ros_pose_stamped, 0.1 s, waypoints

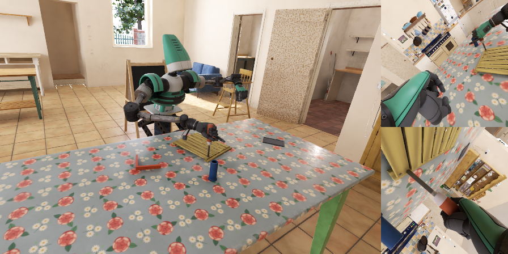R 713 -258 923, 94 -33 -9, 31 93 -17, 0, tips 33 78 95, 29 110 121, 5 34 71, -9 30 68, -21 28 66. L 550 241 1008, 22 -14 -96, -79 55 -26, 3, tips 18 -34 107, 18 -60 108, 6 -43 74, -10 -40 66, -21 -39 59. Base. Camera 1310 -1151 1424, -61 69 -38, 73 68 6
right_pose: {position: {x: 0.7131, y: -0.2579, z: 0.9228}, orientation: {x: 0.060, y: 0.735, z: -0.172, w: 0.653}}
right_gripper: {position: 0.0000}
right_thumb: {thumb_x: 0.0331, thumb_y: 0.0780, thumb_z: 0.0946}
right_index: {index_x: 0.0291, index_y: 0.1101, index_z: 0.1214}
right_middle: {middle_x: 0.0055, middle_y: 0.0340, middle_z: 0.0710}
right_ring: {ring_x: -0.0089, ring_y: 0.0296, ring_z: 0.0677}
right_little: {little_x: -0.0210, little_y: 0.0283, little_z: 0.0660}
left_pose: {position: {x: 0.5504, y: 0.2406, z: 1.0085}, orientation: {x: -0.459, y: 0.879, z: -0.116, w: 0.064}}
left_gripper: {position: 0.0031}
left_thumb: {thumb_x: 0.0177, thumb_y: -0.0336, thumb_z: 0.1067}
left_index: {index_x: 0.0184, index_y: -0.0603, index_z: 0.1076}
left_middle: {middle_x: 0.0062, middle_y: -0.0432, middle_z: 0.0740}
left_ring: {ring_x: -0.0100, ring_y: -0.0401, ring_z: 0.0662}
left_little: {little_x: -0.0212, little_y: -0.0391, little_z: 0.0593}
base: {forward: 0.0000, left: 0.0000, turn_left: 0.000}

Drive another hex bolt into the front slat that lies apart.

right_pose: {position: {x: 0.7126, y: -0.2580, z: 0.9178}, orientation: {x: 0.061, y: 0.735, z: -0.173, w: 0.652}}
right_thumb: {thumb_x: 0.0324, thumb_y: 0.0819, thumb_z: 0.0924}
right_index: {index_x: 0.0278, index_y: 0.1094, index_z: 0.1229}
right_middle: {middle_x: 0.0053, middle_y: 0.0442, middle_z: 0.0542}
right_ring: {ring_x: -0.0100, ring_y: 0.0417, ring_z: 0.0488}
right_little: {little_x: -0.0223, little_y: 0.0413, little_z: 0.0469}
left_pose: {position: {x: 0.5518, y: 0.2400, z: 1.0078}, orientation: {x: -0.459, y: 0.880, z: -0.110, w: 0.060}}
left_gripper: {position: 0.0027}
left_thumb: {thumb_x: 0.0178, thumb_y: -0.0336, thumb_z: 0.1067}
left_index: {index_x: 0.0183, index_y: -0.0596, index_z: 0.1075}
left_middle: {middle_x: 0.0062, middle_y: -0.0436, middle_z: 0.0738}
left_ring: {ring_x: -0.0100, ring_y: -0.0401, ring_z: 0.0663}
left_little: {little_x: -0.0212, little_y: -0.0391, little_z: 0.0594}
base: {forward: 0.0001, left: -0.0004, turn_left: 0.001}
